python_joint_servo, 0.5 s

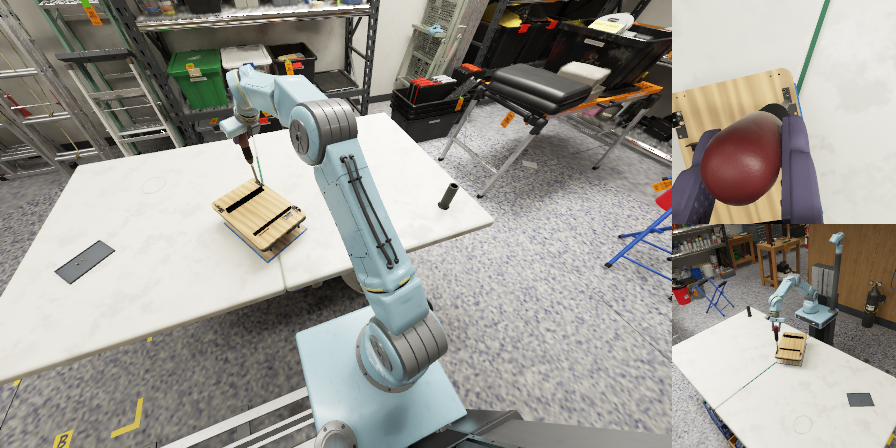R joints -9 45 13 57 -20 58 154, 760 204 301, 44 23 -87, 47 -88 1, 34. Torso joints 477. Base. Camera 11 159 698, 59 -21 -78, -34 -94 0
arm.servo_j([-0.152, 0.781, 0.227, 0.992, -0.352, 1.021, 2.681])
arm.gripper.move(0.034)
torso.move(0.477)
base.move(0.000, 0.000, 0.000)

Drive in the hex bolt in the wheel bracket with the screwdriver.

arm.servo_j([-0.152, 0.781, 0.227, 0.989, -0.352, 1.025, 2.679])
arm.gripper.move(0.026)
